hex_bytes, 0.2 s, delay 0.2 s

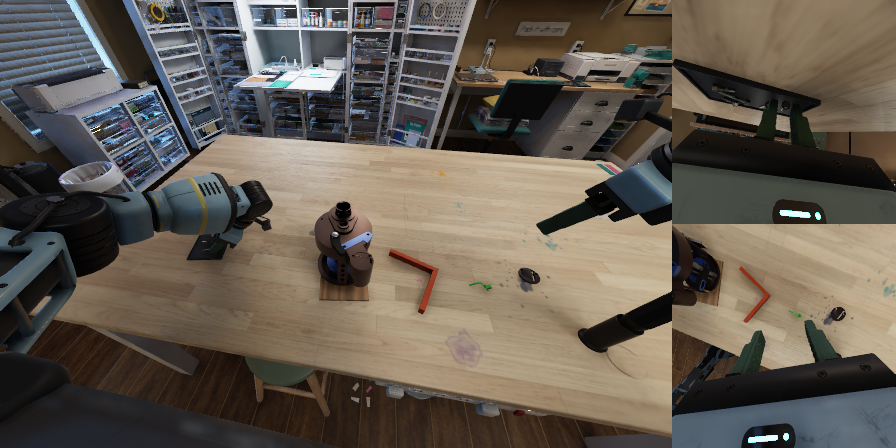R 357 245 256, -16 93 34, 91 0 42, 56. L -347 498 414, -69 71 -12, 17 0 -99, 19. Base. Head 10 45. Camera 517, 0 70 71, 100 0 0

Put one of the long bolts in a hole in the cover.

8008008008008008007DC80C8017F5800800800FEC800800800800800
